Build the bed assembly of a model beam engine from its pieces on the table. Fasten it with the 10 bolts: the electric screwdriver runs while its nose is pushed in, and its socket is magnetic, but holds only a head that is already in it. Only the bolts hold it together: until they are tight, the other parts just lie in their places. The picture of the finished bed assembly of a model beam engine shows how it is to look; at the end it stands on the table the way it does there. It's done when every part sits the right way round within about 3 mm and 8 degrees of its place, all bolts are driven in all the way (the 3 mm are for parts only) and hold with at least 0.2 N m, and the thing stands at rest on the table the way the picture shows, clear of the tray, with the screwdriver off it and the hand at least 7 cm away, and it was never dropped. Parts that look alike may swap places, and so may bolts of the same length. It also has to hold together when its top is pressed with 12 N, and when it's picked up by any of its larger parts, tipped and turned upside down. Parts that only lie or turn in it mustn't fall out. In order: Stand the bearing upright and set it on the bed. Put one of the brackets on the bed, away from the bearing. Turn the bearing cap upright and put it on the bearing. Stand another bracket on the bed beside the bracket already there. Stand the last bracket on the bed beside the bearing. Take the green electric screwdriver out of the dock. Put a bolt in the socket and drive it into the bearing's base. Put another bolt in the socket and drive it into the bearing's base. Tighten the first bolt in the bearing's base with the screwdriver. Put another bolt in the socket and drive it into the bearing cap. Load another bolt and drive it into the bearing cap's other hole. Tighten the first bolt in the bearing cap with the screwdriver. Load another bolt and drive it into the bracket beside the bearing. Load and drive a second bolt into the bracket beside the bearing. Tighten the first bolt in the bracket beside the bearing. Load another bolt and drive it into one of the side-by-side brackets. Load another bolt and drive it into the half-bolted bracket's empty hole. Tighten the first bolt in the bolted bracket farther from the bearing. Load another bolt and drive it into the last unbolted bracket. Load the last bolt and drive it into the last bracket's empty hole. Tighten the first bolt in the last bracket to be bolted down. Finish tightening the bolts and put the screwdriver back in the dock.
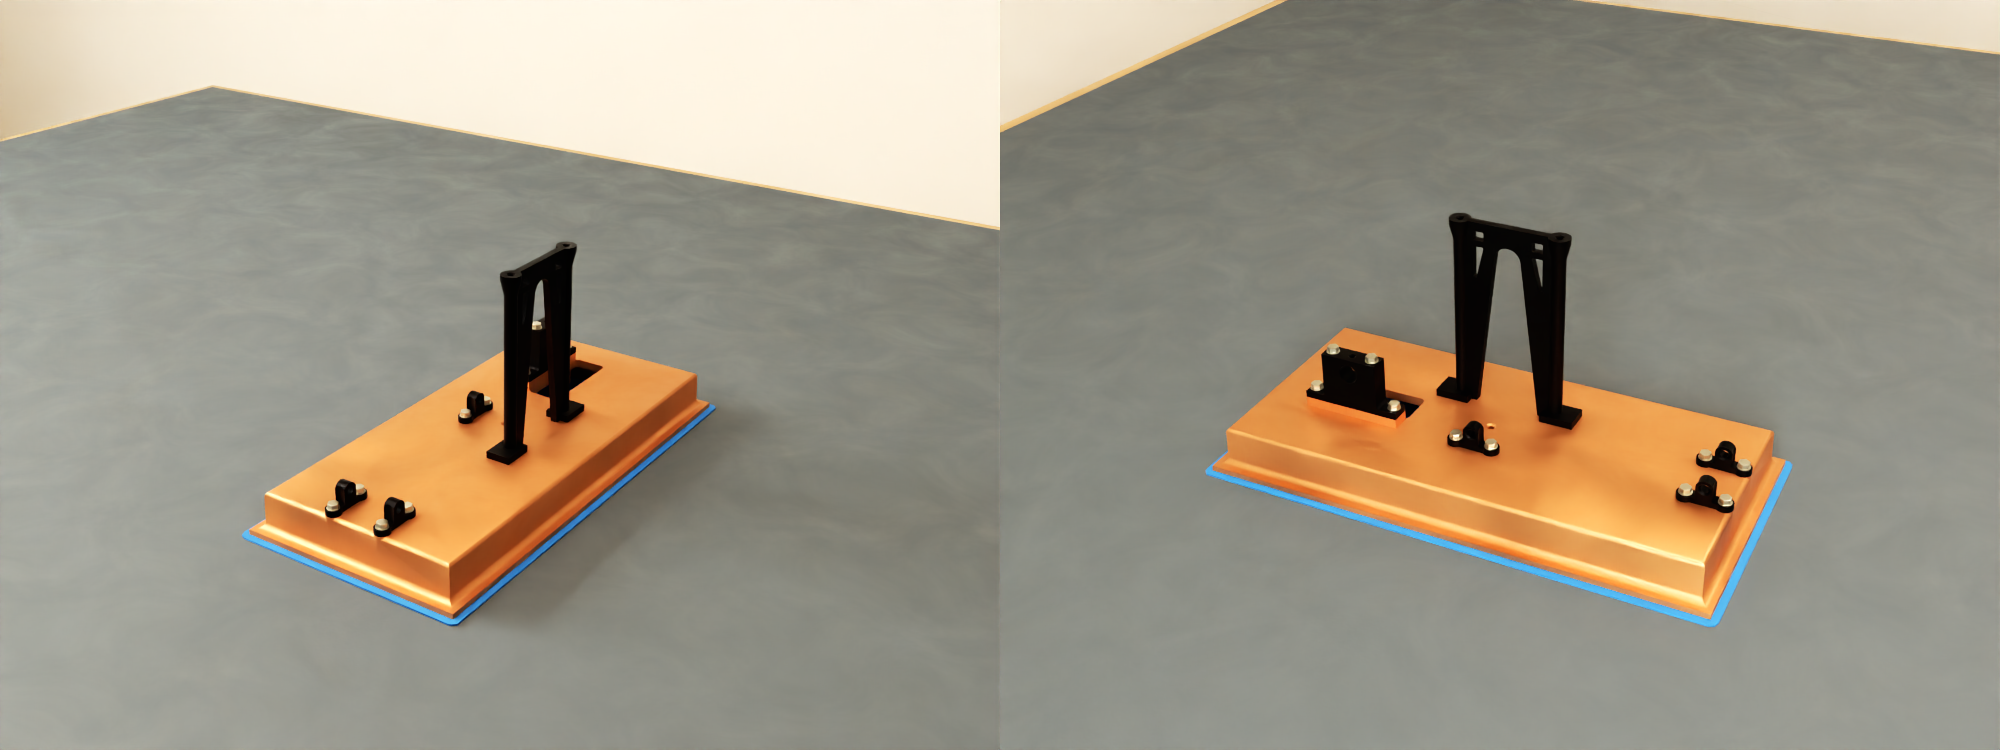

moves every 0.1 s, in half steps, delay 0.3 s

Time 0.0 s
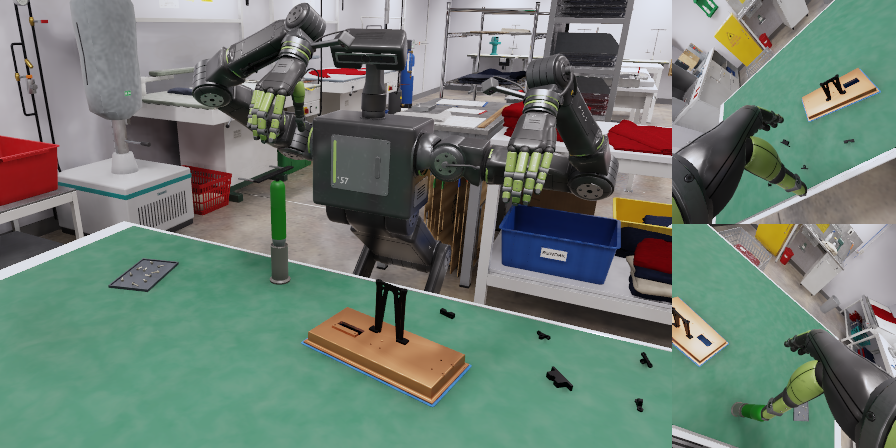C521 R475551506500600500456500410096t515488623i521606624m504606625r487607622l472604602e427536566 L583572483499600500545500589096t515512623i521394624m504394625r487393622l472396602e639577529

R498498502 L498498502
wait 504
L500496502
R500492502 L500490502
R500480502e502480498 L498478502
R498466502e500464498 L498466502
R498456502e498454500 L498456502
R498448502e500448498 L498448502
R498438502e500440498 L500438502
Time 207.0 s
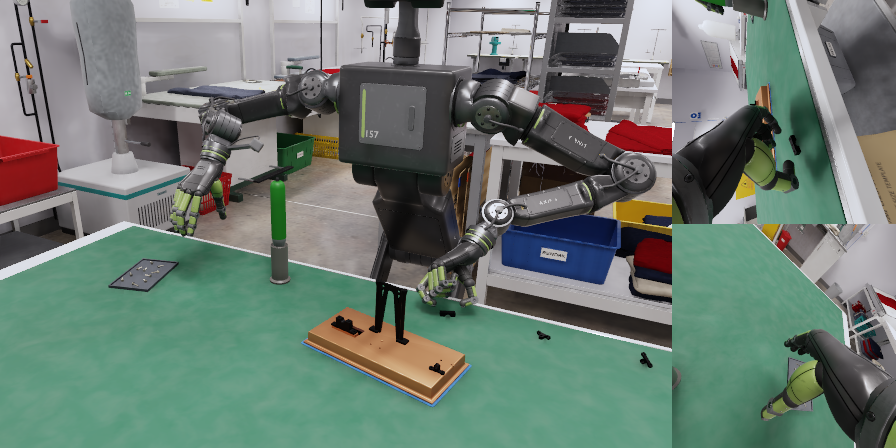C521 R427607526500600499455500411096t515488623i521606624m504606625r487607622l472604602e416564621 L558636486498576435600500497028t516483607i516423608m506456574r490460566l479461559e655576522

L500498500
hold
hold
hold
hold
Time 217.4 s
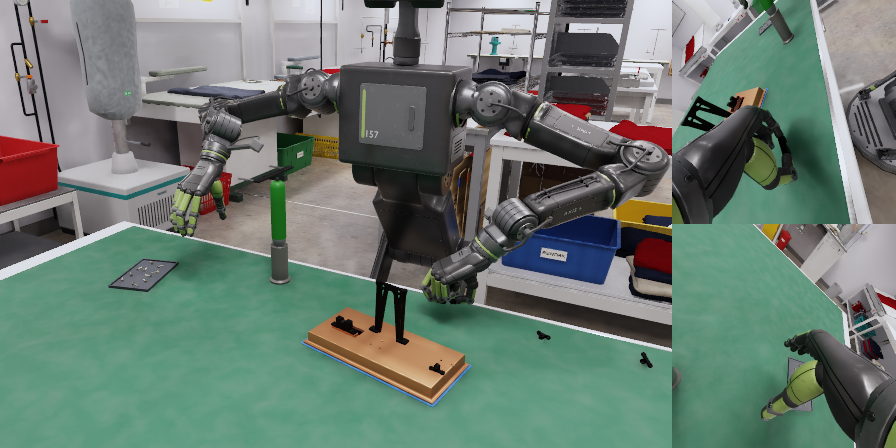C521 R427607526500600500455500411096t515488623i521606624m504606625r487607622l472604602e416564621 L556630485500600501600501494015t517475607i517433607m506456567r490459559l479460553e649565504

L460416476500514500500
L443436467500520500500
L428456462500524500500
L418478461502526498500
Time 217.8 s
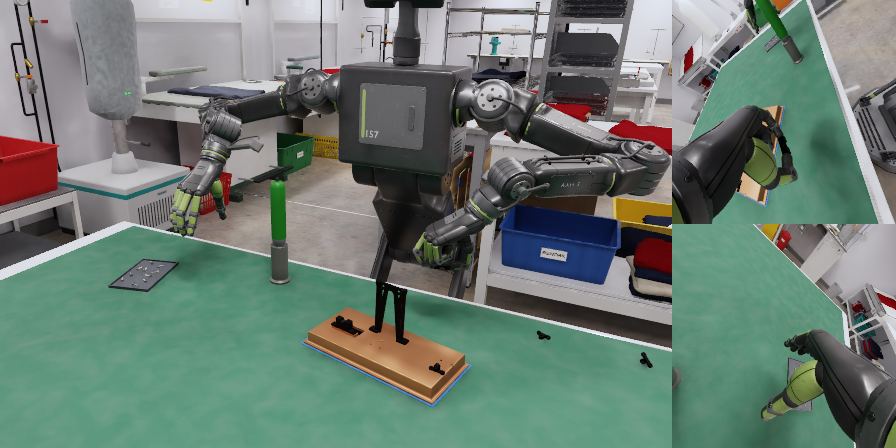C521 R427607526500600500455500411096t515488623i521606624m504606625r487607622l472604602e416564621 L551612482500600500599500488015t517475607i517433607m506456567r490459559l479460553e646566500

L414492460500528498500
L412496459498530500500
L414502460498528502500
L418516459500528502500
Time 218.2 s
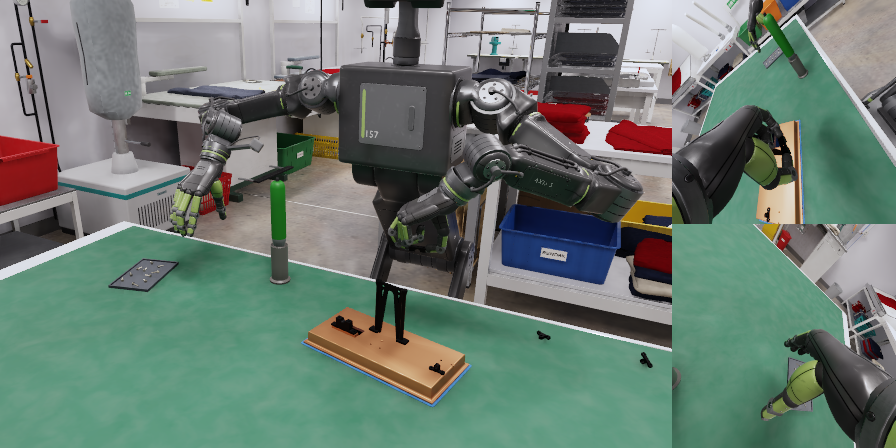C521 R427607526500600500455500411096t515488623i521606624m504606625r487607622l472604602e416565621 L533602473500600502595500468015t517475607i517433607m506456567r490459559l479460553e619577483

L428536460500526500500
L439560466498520500500
L454576475498514502500
L468578484498510502500
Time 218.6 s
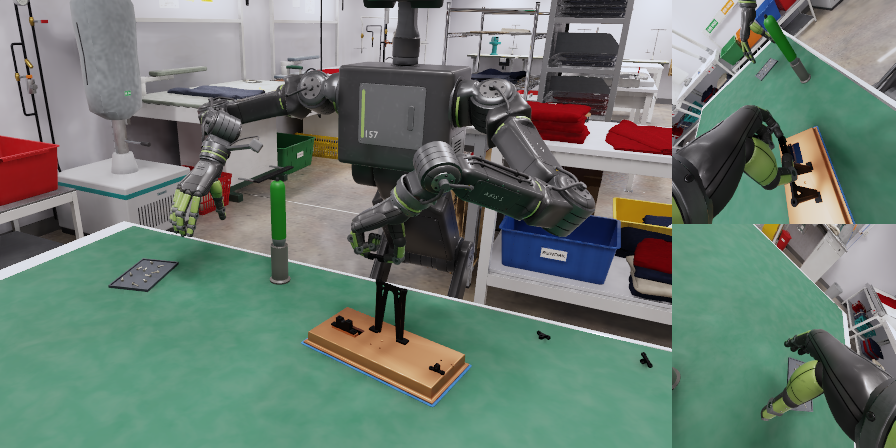C521 R427607526500600500455500411096t515488623i521606624m504606625r487607622l472604602e416564621 L516603465500600501587500450015t517475607i517433607m506456567r490459559l479460553e600578478

L481572491498506502500
L492554497
L500532500
L504514503
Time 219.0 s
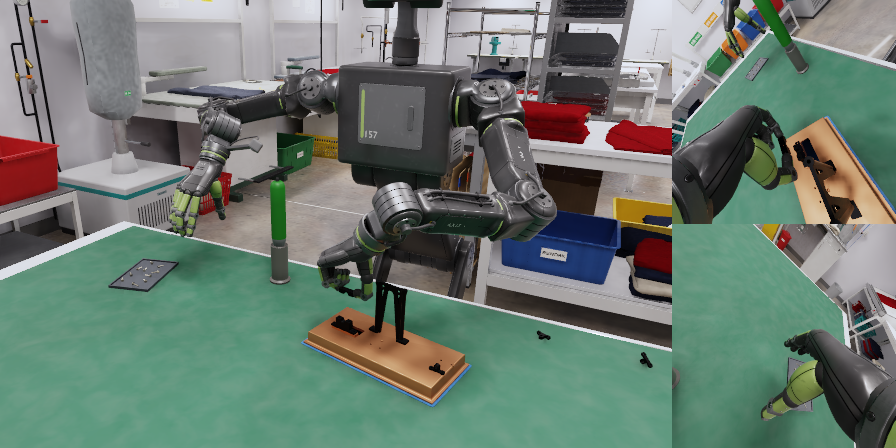C521 R427607526500600500455500411096t515488623i521606624m504606625r487607622l472604602e416564622 L504619459501600501580500439015t517475607i517433607m506456567r490459559l479460553e585581478

hold
L502498500
hold
hold
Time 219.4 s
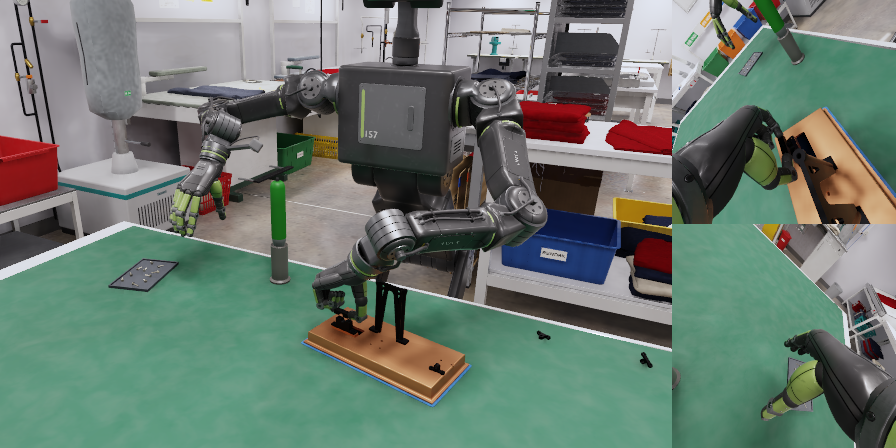C521 R427607526500600500455500411096t515488623i521606624m504606625r487607622l472604602e416564622 L503627459500600500579500439015t517475607i517433607m506456567r490459559l479460553e583584480

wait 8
L504498503
L506500503498502502500
L508502503
L506506503498502502500
L504506501
L504504501
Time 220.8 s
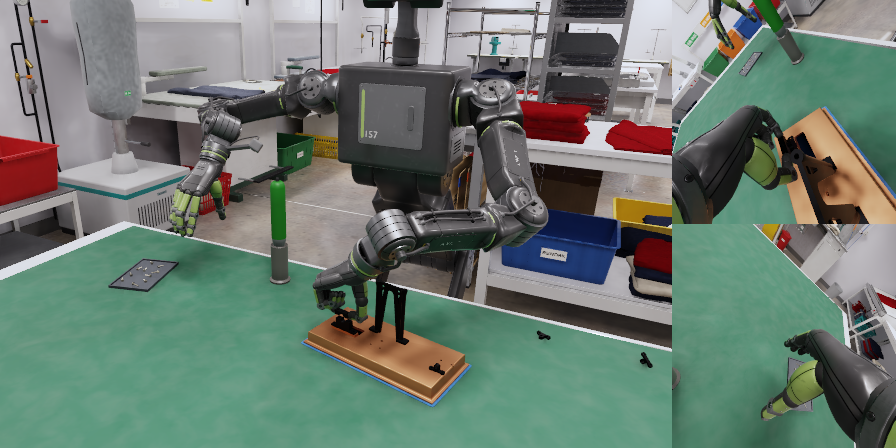C521 R427607526500600500455500411096t515488623i521606624m504606625r487607622l472604602e416564622 L503628459500600499579500438015t517475607i517433607m506456567r490459559l479460553e584585480

L502502500
L502502500
L502500500
hold
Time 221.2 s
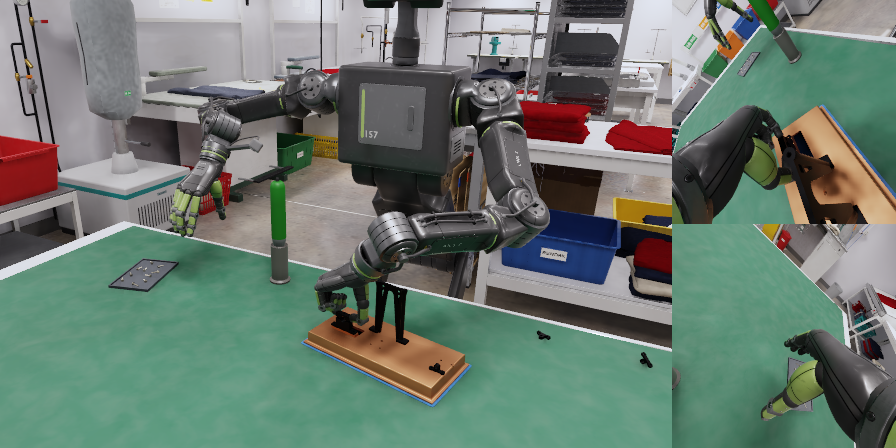C521 R427607526500600500455500411096t515488623i521606624m504606625r487607622l472604602e416564622 L504629459499600499578500438015t517475607i517433607m506456567r490459559l479460553e584585480

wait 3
Li501502500
Lt500499500i500501500
Lt500501500i500499500
Lt499504501i499497500
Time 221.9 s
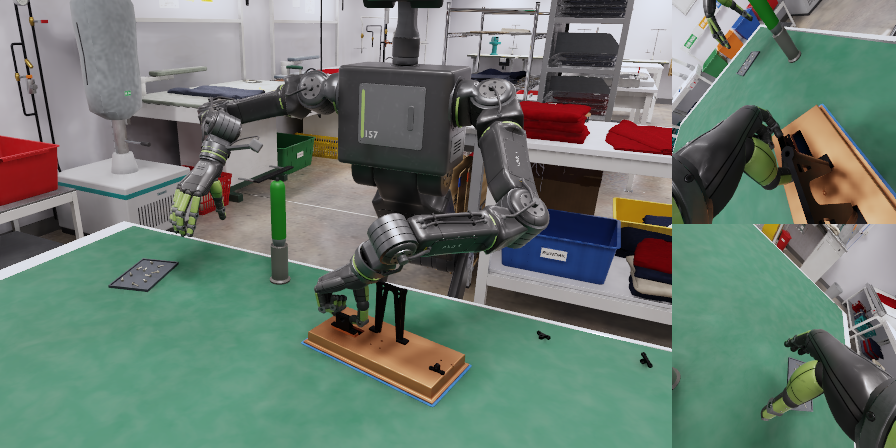C521 R427607526500600500455500411096t515488623i521606624m504606625r487607622l472604602e416564622 L504629459499600499578500438015t517475607i517433607m506456567r490459559l479460553e584585480

Lt499506500i499494499
Lt498508500i499491499m500500504r500500502l500500502
Li499494500m500500505r500501505l500500503
Lt500503499m500500506
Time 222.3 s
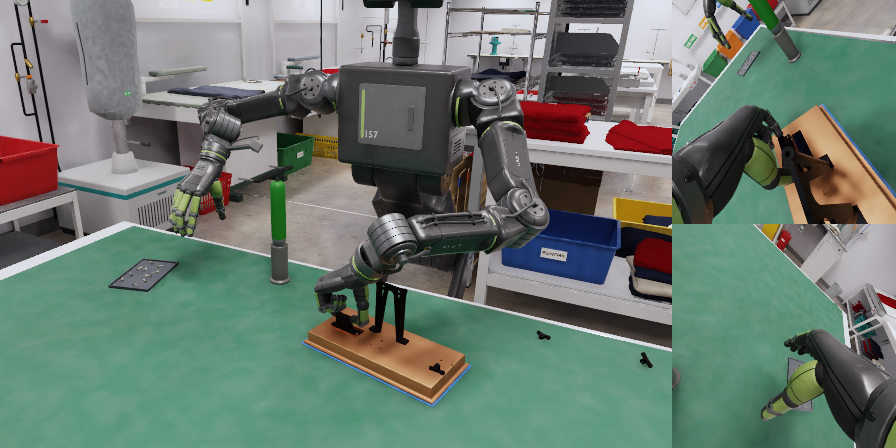C521 R427607526500600500455500411096t515488623i521606624m504606625r487607622l472604602e416564622 L504629459499600499578500438020t517478607i517429608m506456567r490459559l479460553e584585480

L502496500t501500500r500501504l500500503
L502488500
L500478498m500500501r500500502
L499472494m500500501l500501502
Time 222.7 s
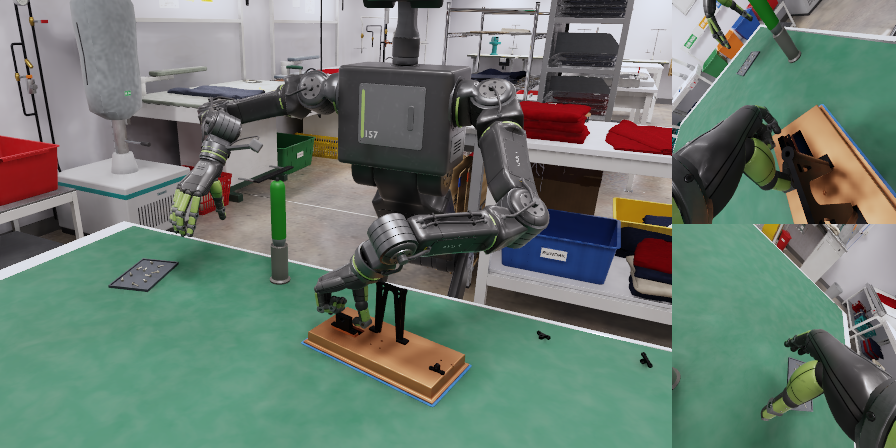C521 R427607526500600500455500411096t515488623i521606624m504606625r487607622l472604602e416564622 L504629459499600499578500438028t516483607i516423608m506456572r490460564l478460556e584585480

L495472493
L493478493
L493484493
hold
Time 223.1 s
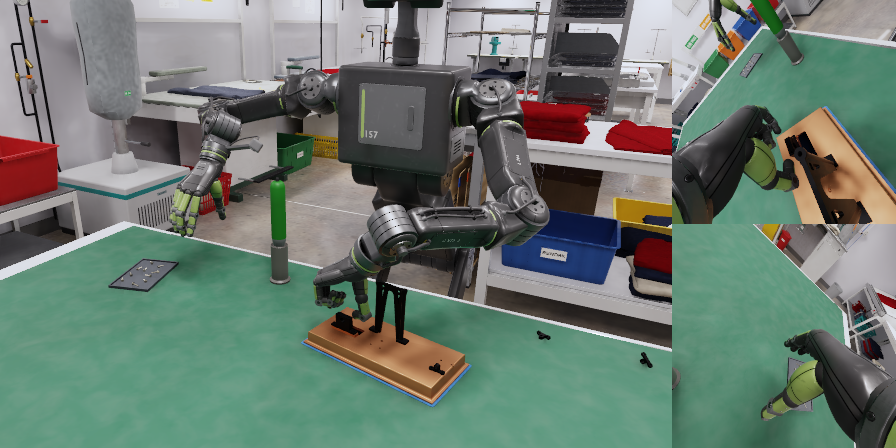C521 R427607526500600500455500411096t515488623i521606624m504606625r487607622l472604602e416564622 L503625458499600499578500438028t516483607i516423608m506456574r490460566l478460559e584584479

hold
hold
hold
hold
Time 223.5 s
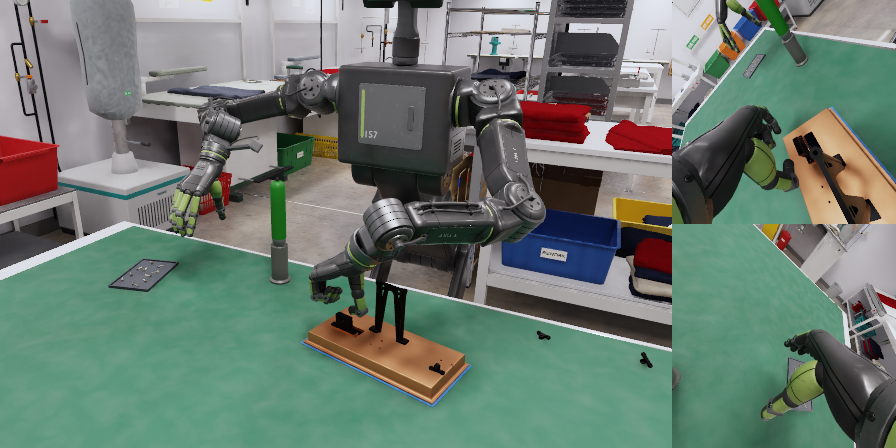C521 R427607526500600500455500411096t515488623i521606624m504606625r487607622l472604602e416564622 L502622457499600499578500438028t516483607i516423608m506456574r490460566l478461559e582582478

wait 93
Lt500501501i500499502
Lt501505508i499493510
Lt501514515i498482516
Lt497523515i499477514
Lt498523508i501483506
Lt499515502
Lt500506500i501496499
Lt500503499
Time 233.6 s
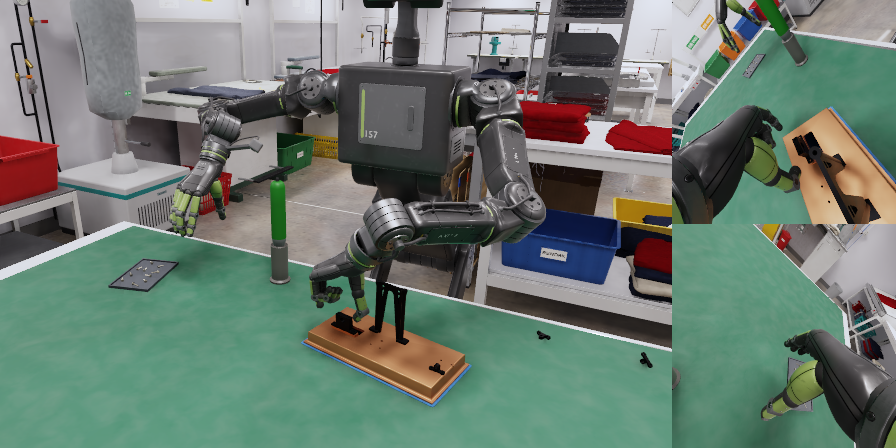C521 R427607526500600500455500411096t515488623i521606624m504606625r487607622l472604602e416564622 L502622457499600499578500438051t517496621i514405624m506456574r490460566l478461559e582582478

Lt500501500
hold
hold
hold
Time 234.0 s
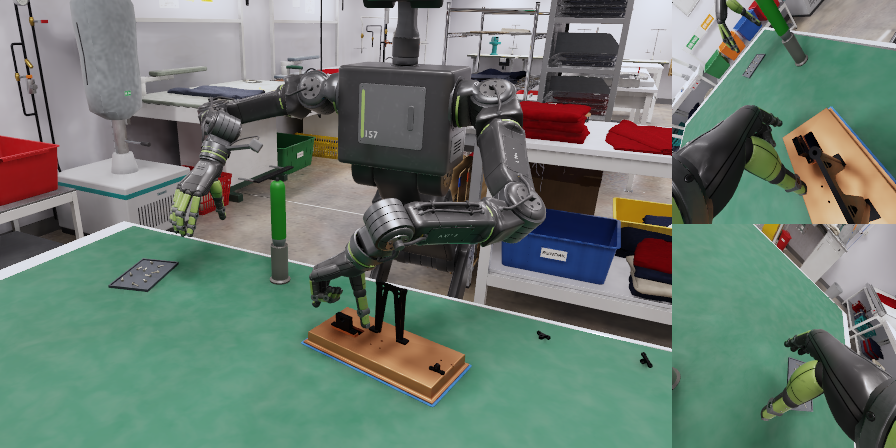C521 R427607526500600500455500411096t515488623i521606624m504606625r487607622l472604602e416564622 L502622457499600499578500438069t515511623i515397625m506456574r490460566l478461559e582582478

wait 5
L507498497500498500500t500488501i500507501
L521498486496494501500t500484501i500511501
L538500470489488502500t500485501i500512501
L557500456484484501500t500488500i500509500
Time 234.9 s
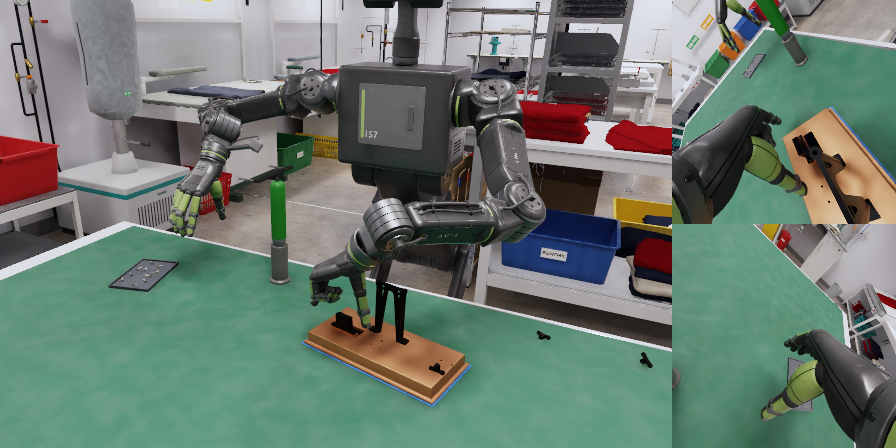C521 R427607526500600500455500411096t515488623i521606624m504606625r487607622l472604602e416564622 L502622457499600499579500438069t516510624i515396624m506456574r490460566l478461559e582582478

L571502446479480502500t499487500i499510500
L577502445479476502500t499487500i499512500e578494506
L582504450479476502500t500488500i500510500
L586504461477476502500t500490500i500510500
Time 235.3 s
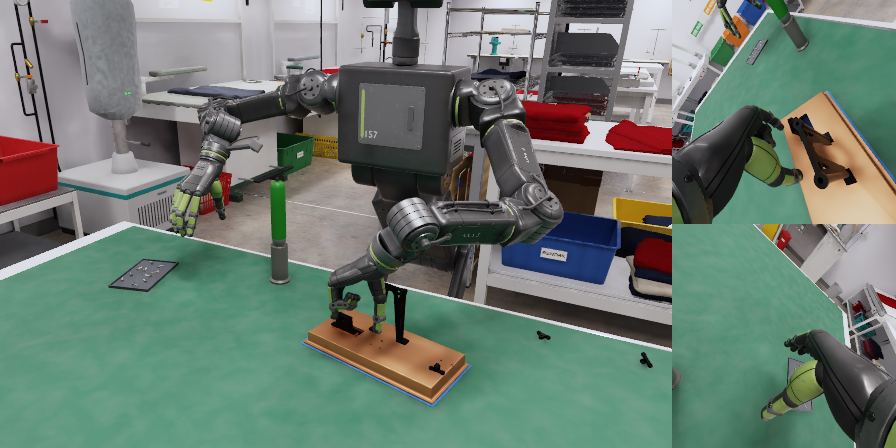C521 R427607526500600500455500411096t515488623i521606624m504606625r487607622l472604602e416564622 L513623447499599487585494448043t515491625i515410626m506456574r490460566l478461559e594582479

L593504472477476502500t500492500i500512500
L594502485477478502500t500492500i500512500
L597500493477478502500t500491500i501514500
L598502498479478502500t501496499i501507499r500500499
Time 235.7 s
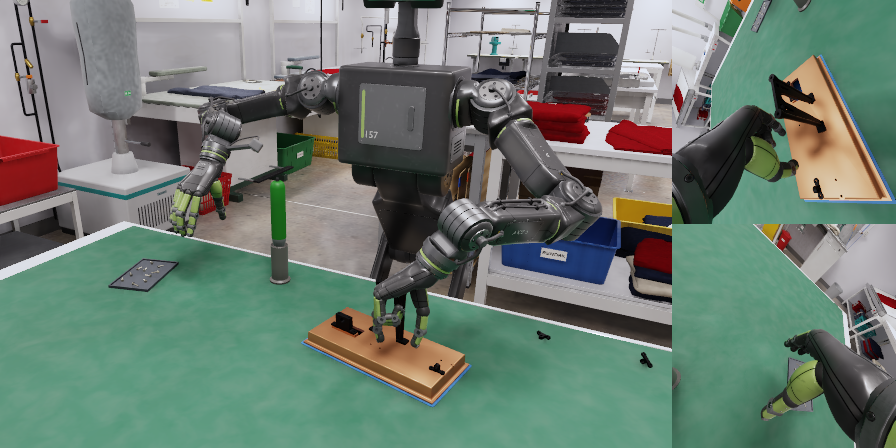C521 R427607526500600500455500411096t515488623i521606624m504606625r487607622l472604602e416564622 L532624437501596471594489467022t515478625i515424626m506456574r490460566l478461559e613581483

L600504498479478502500t501485496i502517495m500500498r500500497l501500498
L598504500479478502500t502475491i504525490m500500497
L598504500479478502500t502475490i504524490m500500497r500500497l501499497
L598502500480478500500t502485494i503513495m500500497r500500497l501500497
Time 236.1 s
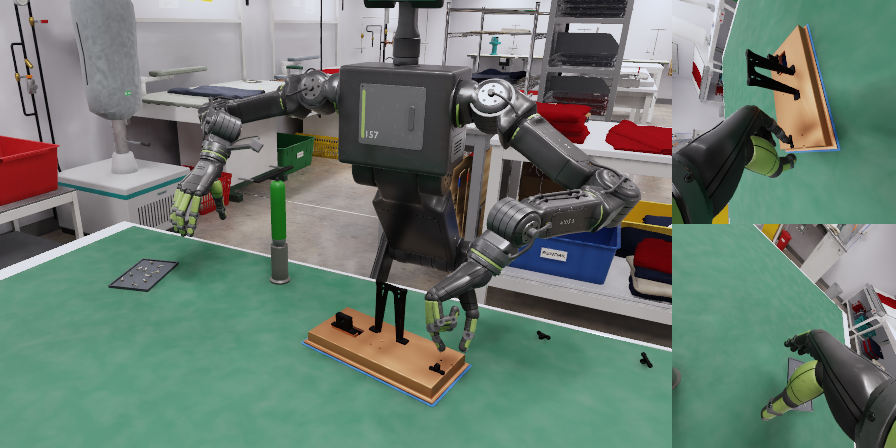C521 R427607526500600500455500411096t515488623i521606624m504606625r487607622l472604602e416564621 L554625434506589456598486485006t515469624i516439625m506456574r490460565l478461559e635576493

L598500500480478500500t502489496i502509496m500500497r500500497
L595500503479478502500t500510504i498489504m500501500r500500499l501500500
L586502506481480503500m500500505r499499504l499500503
L569500511486484501500t499509503
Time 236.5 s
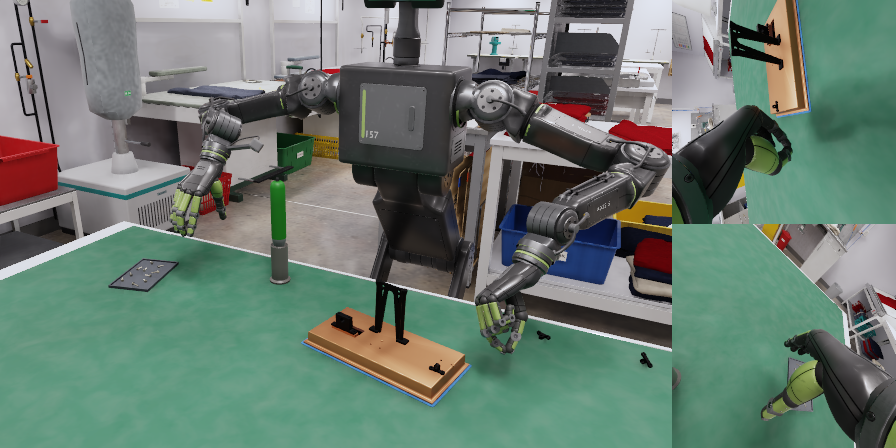C521 R427607526500600500455500411096t515488623i521606624m504606625r487607622l472604602e416565621 L573625433512583445599487502000t516458621i520449622m506456570r490460562l479460556e647567502

L555502512490488500500m500500502l500500503
L551502511490488500500i499499500m500500501r500500502
L554500516490488500500i499500500
L557498523489490502500
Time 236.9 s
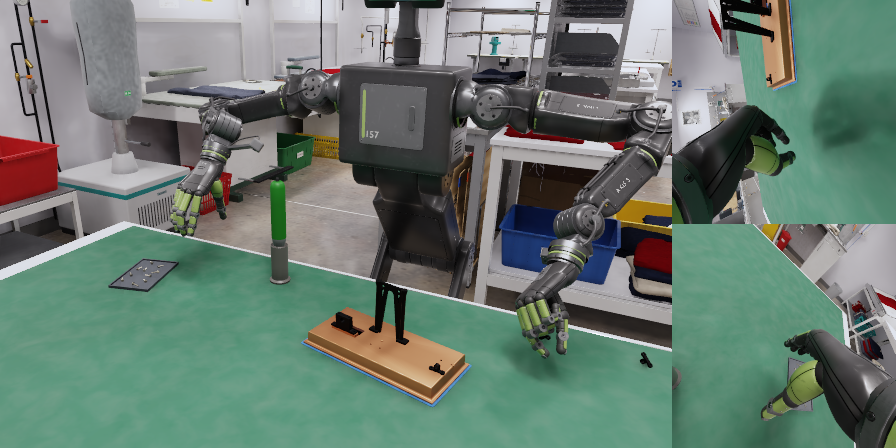C521 R427607526500600500455500411096t515488623i521606624m504606625r487607622l472604602e416565621 L591625435519575437598489517005t515467624i516439625m507457574r490459565l478460558e655548508

L558498525489490502500
L562500526489488502500
L572504531488486500500
L583506535486484499500
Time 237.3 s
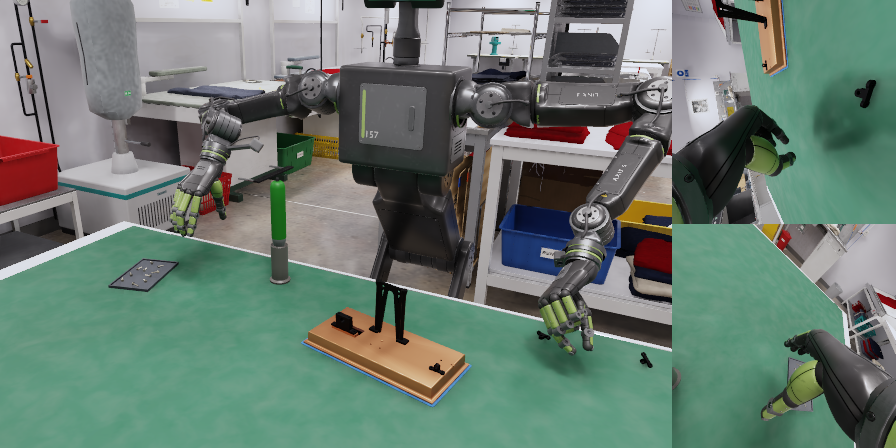C521 R427607526500600500455500411096t515488623i521606624m504606625r487607622l472604602e416565621 L605626439524570433596492527006t515468624i515438625m507457574r490460566l479460559e657535512

L589504539486484501500
L585506538486486501500
L577512534487486502500
L558522527492490501500
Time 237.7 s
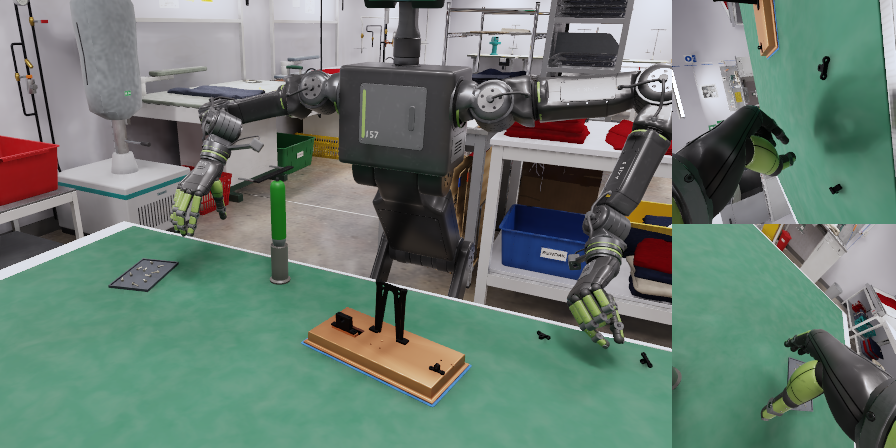C521 R427607526500600499455500411096t515488623i521606624m504606625r487607622l472604602e416565621 L621627445531564430593495537006t515468625i515438625m507457574r490460566l479460559e659531517

L528532513494494499500
L507530505498498500500
L500514502
hold
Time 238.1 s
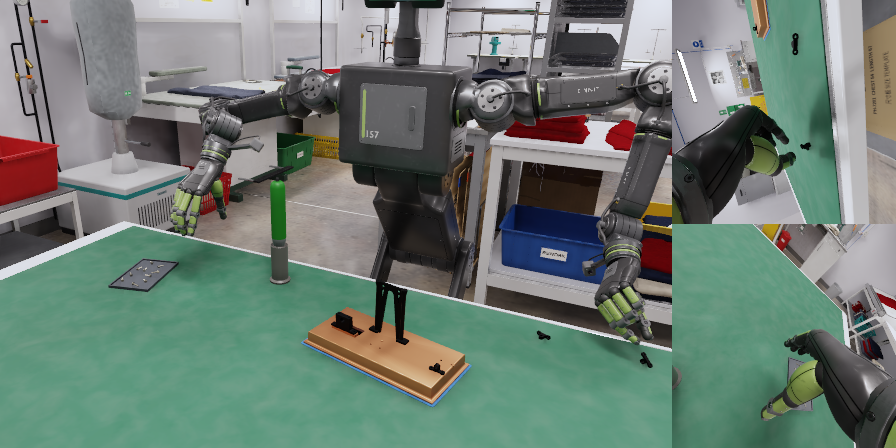C521 R427607526500600499455500411096t515488623i521606624m504606625r487607622l472604602e416565621 L636630451536559428589500545006t515468625i515438625m507457574r490460566l479460559e659529519

hold
hold
hold
hold
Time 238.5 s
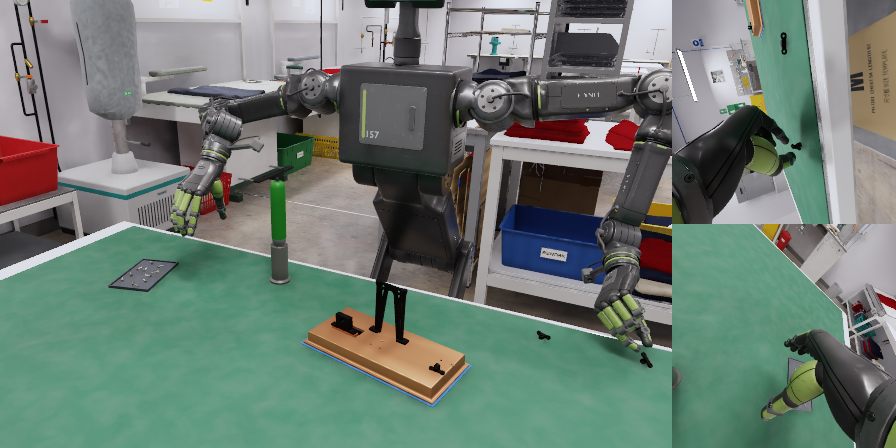C521 R427607526500600500455500411096t515488623i521606624m504606625r487607622l472604602e416565621 L636633452537559428589500545006t515468625i515438625m507457574r490460566l479460559e659533517

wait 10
L500500500
L499502496
L499504492
L500504490
L501504492
L501506492500498500500
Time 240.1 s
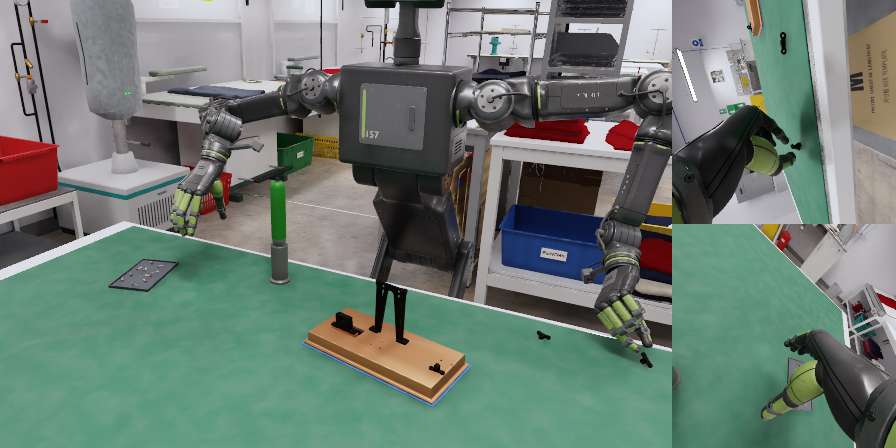C521 R427607526500600499455500411096t515488623i521606624m504606625r487607622l472604602e416565621 L636634451537559428589500545006t515468625i515438625m507457574r490460566l479460559e659534517

L499506492
L499504492
L499504492
L499506494
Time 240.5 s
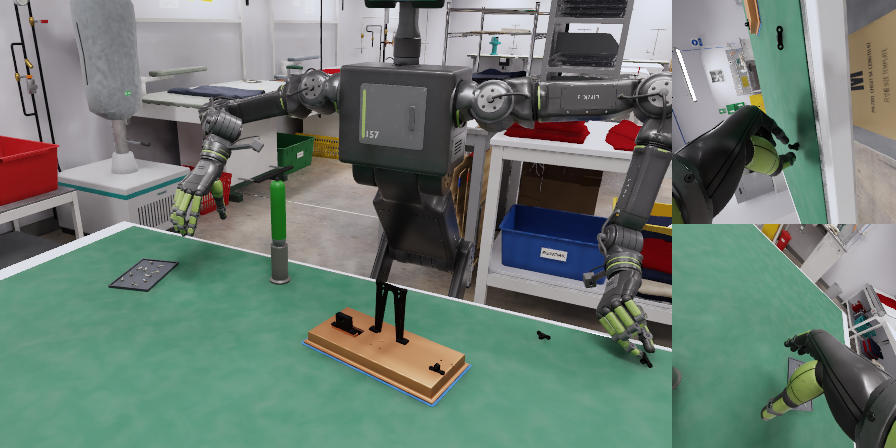C521 R427607526500600499455500411096t515488623i521606624m504606625r487607622l472604602e416565621 L637635449537559428589500546006t515468625i515438625m507457574r490460566l479460559e659535516

L500510498
L500510500
L498510502
L498508500
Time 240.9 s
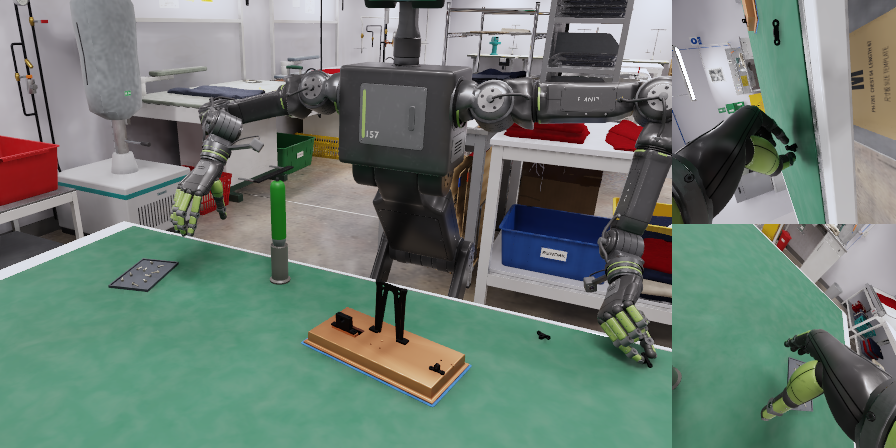C521 R427607526500600500455500411096t515488623i521606624m504606625r487607622l472604602e416565621 L637637447537559428589500546006t515468625i515438625m507457574r490460566l479460559e659537515

L500498500
hold
L500498500
hold
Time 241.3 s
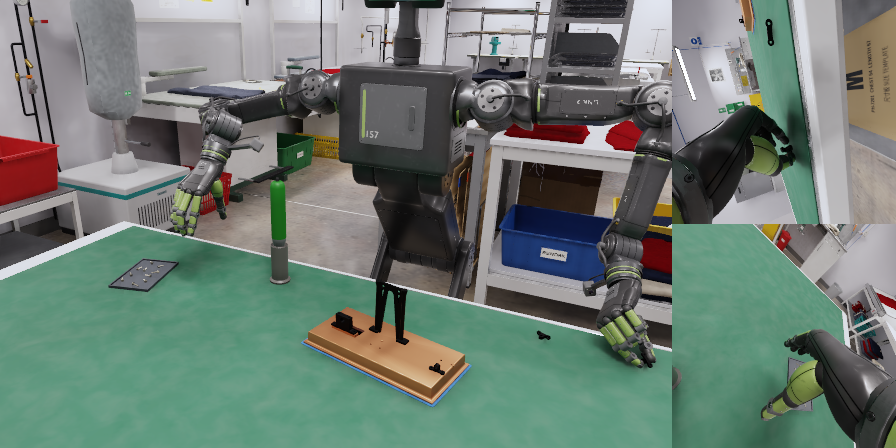C521 R427607526500600499455500411096t515488623i521606624m504606625r487607622l472604602e416565621 L637639447537558428589500546006t515468625i515439625m507457574r490460566l479460559e658539514

hold
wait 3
Lt500497500i500502500
Lt500494500i500505500
Li501505500
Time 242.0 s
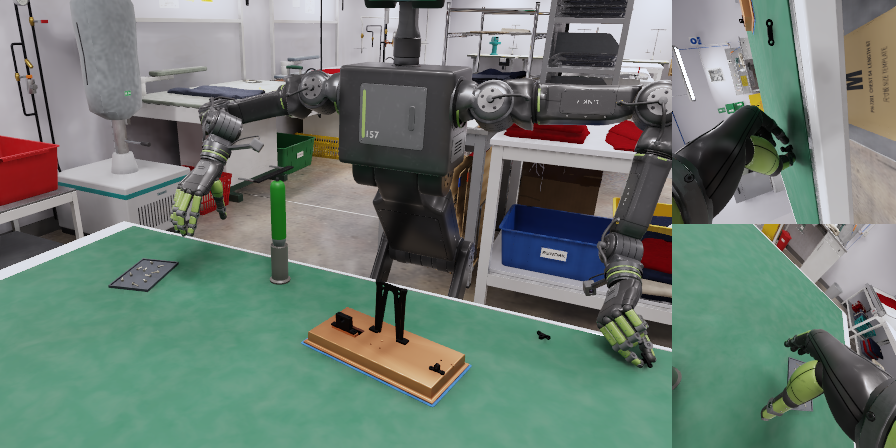C521 R427607526500600500455500411096t515488623i521606624m504606625r487607622l472604602e416565621 L637639447537559428589500546006t515468625i515438625m507457574r490460566l479460559e659538515

Lt500495500i501506500
Lt500495500i501506500
Lt500495500i501506500
Lt500497499i500504499
Lt501494497i501507497m500500498r500500498l500500499
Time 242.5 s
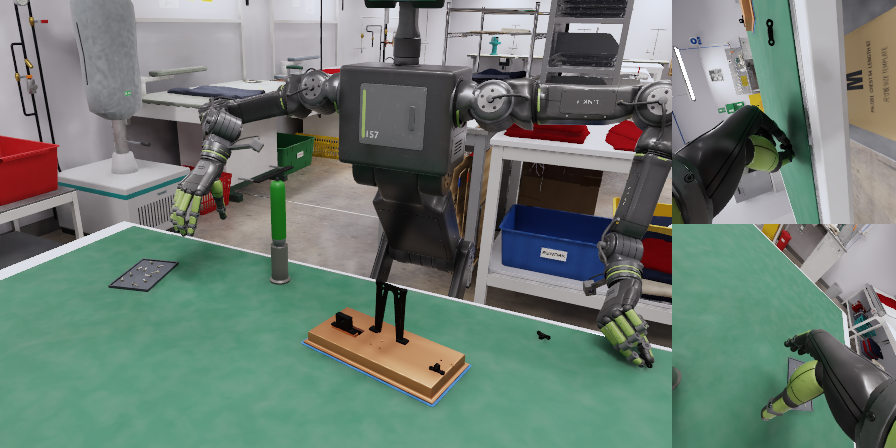C521 R427607526500600499455500411096t515488623i521606624m504606625r487607622l472604602e416565621 L637638447537559428589500546000t515463625i516442626m507457574r490460566l479460559e659538515

Li501507497m500500497r500500497l500500497
Li501504498m500500497
Li501502498m500500497r500500497
Lm500500497r500500497l500500498
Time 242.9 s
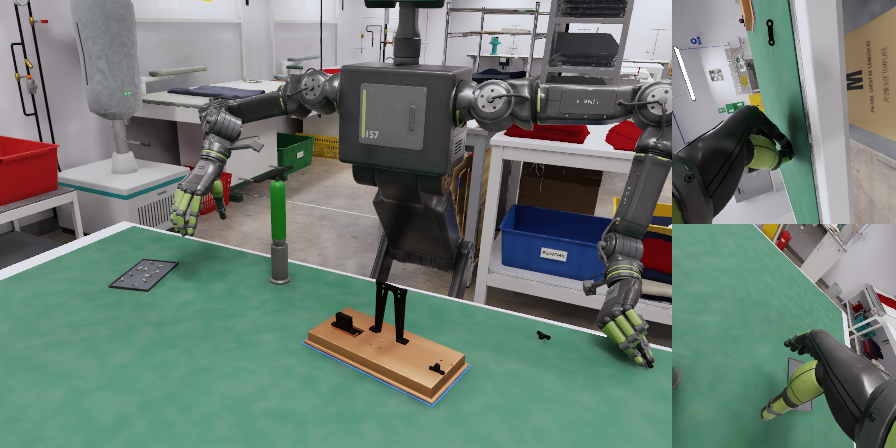C521 R427607526500600499455500411096t515488623i521606624m504606625r487607622l472604602e416565621 L637638447537559428589500546000t515463625i516447626m507457573r490460565l479460559e659538515

Lm500500497l500500498
Lt501493498m500500497r500499498l500499498
Li501506498r500499498
Lm500499498
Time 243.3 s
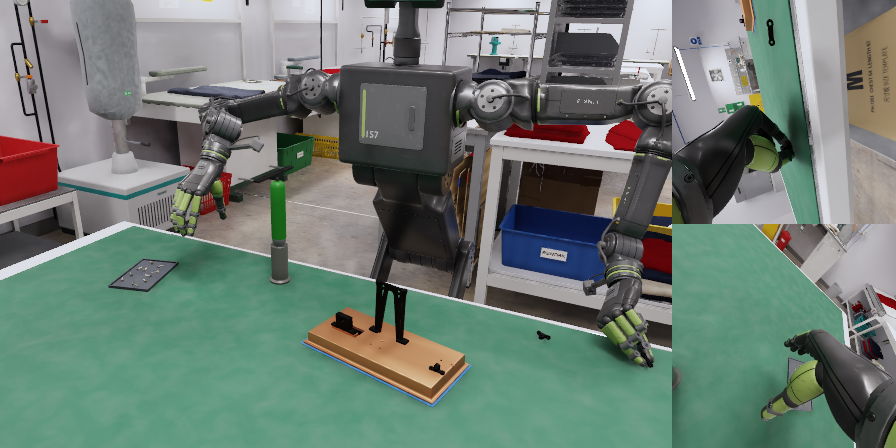C521 R427607526500600499455500411096t515488623i521606624m504606625r487607622l472604602e416565621 L637638448537559428589500546000t515462624i517445626m507457570r490460562l479460556e659538515

Lr500499499
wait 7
L496492499500500502500
L487478496501498504500
L472470487502492511500
L449478477506486521500
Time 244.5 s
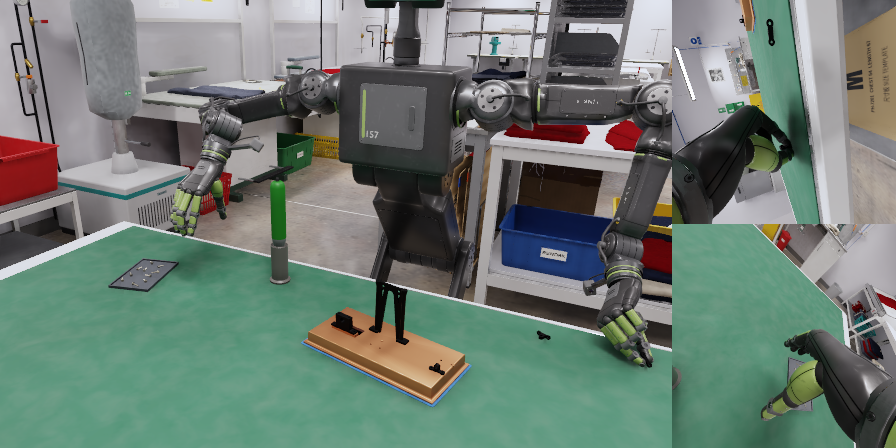C521 R427607526500600499455500411096t515488623i521606624m504606625r487607622l472604602e416565621 L637638448537559428589500546000t515461624i517445625m507456566r490458559l478459554e659538515

L435486468509482526500
L429492465509482528500
L429492467509482530500
L430492473509480530500
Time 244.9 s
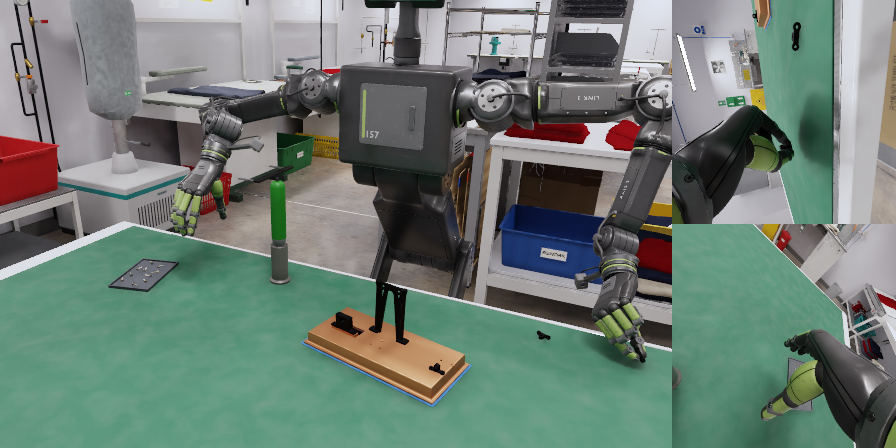C521 R427607526500600499455500411096t515488623i521606624m504606625r487607622l472604602e416565621 L629634444535566433584508553000t515461624i517445625m507456566r490458559l478459554e659538515

L433492480509480530500
L437494487509482530500
L443494492509482530500
L446494496509480530500
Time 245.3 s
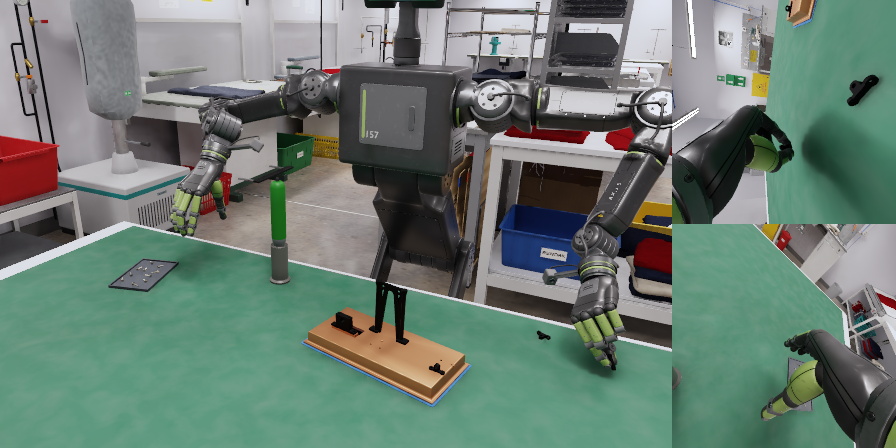C521 R427607526500600500455500411096t515488623i521606624m504606625r487607622l472604602e416565621 L612633438528578444572522566000t515461624i517445625m507456566r490458559l478459554e657544511

L447494500509480530500
L446496504509482530500
L449496511509482530500
L453496514509480528500
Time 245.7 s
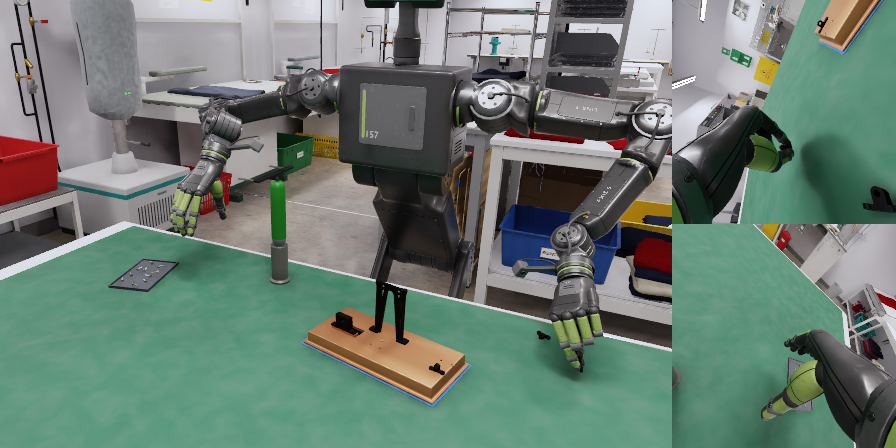C521 R427607526500600500455500411096t515488623i521606624m504606625r487607622l472604602e416565621 L599633437517587453555531577000t515461624i517445625m507456566r490458559l478459554e655550508

L452496516509480528500
L452496516509482530500
L452496516509482530500t501494499
L455494514509480530500
